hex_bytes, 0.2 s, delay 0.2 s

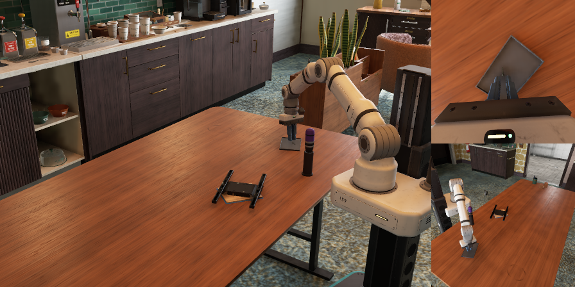R 364 900 2212, 7 99 -12, -87 0 -49, 12. Base. Camera 930, 0 39 92, 100 0 0

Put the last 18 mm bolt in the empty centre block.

8017FD8288047FB7EEE3A800800800
